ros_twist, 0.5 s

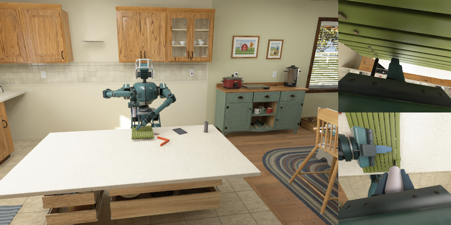R 451 -129 950, 1 0 -100, 17 -98 0, 33. L 506 -105 813, -10 -74 -67, 99 -14 0, 0. Base. Camera 2499 -86 1568, -95 14 -29, 15 99 0

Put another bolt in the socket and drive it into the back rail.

right_twist: {linear: {x: 0.000, y: 0.000, z: -0.007}, angular: {x: 0.00, y: 0.00, z: 0.00}}
right_gripper: {position: 0.001}
left_twist: {linear: {x: 0.000, y: 0.000, z: 0.000}, angular: {x: 0.00, y: 0.00, z: 0.00}}
left_gripper: {position: 0.000}
cmd_vel: {linear: {x: 0.000, y: 0.000}, angular: {z: 0.000}}
